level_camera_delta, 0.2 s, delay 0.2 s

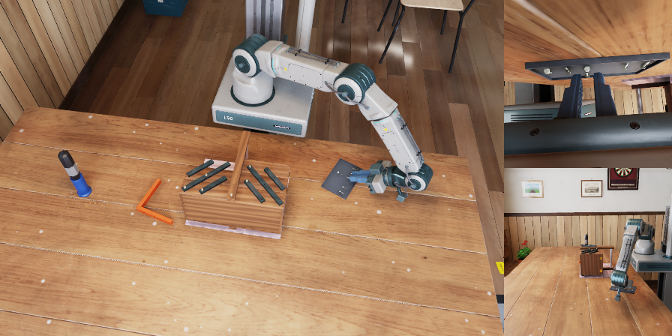R 360 1150 836, -70 57 42, -52 0 -86, 13. Base. Camera 1937, 0 80 60, 100 0 0

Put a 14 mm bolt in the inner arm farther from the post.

R495511503 B500500500
